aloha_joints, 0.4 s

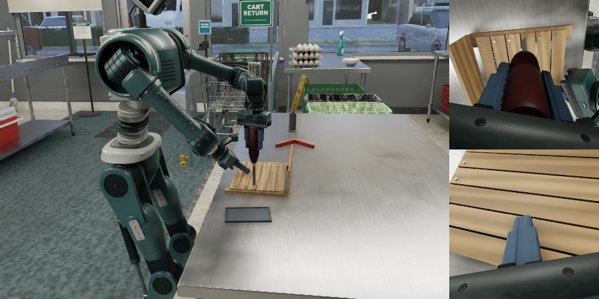R joints 43 -5 -109 81 -9 -73 97, 361 157 33, 72 27 -64, 34 -94 -1, 0. L joints 67 18 -81 100 68 -96 -32, 399 17 184, 0 1 -100, -93 37 0, 37. Torso joints 476. Base. Camera 482 -1366 631, -13 94 -32, 99 13 -2
[1.161, 0.313, -1.417, 1.750, 1.186, -1.671, -0.552, 0.34, 0.745, -0.095, -1.903, 1.410, -0.162, -1.281, 1.697, 0.00, 0.476, 0.000, 0.000, 0.000]

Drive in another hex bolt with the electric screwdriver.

[1.156, 0.310, -1.420, 1.744, 1.180, -1.665, -0.554, 0.00, 0.743, -0.095, -1.904, 1.398, -0.149, -1.272, 1.693, 0.00, 0.475, 0.000, 0.000, 0.000]
